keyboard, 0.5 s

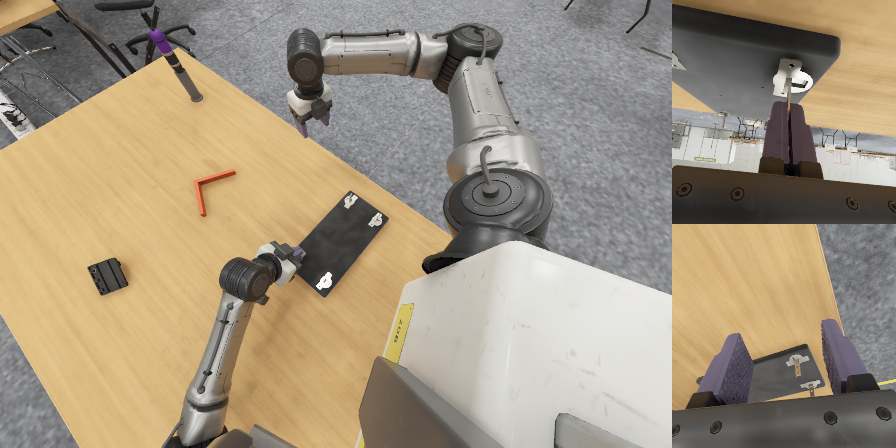R -63 471 481, 0 100 0, 80 0 60, 60. L -108 589 146, 40 78 48, -76 -1 65, 0. Base. Head -67 68. Camera 1410, 0 93 37, 100 0 0

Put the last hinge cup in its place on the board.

L> d4 f4 w5 k6 j5
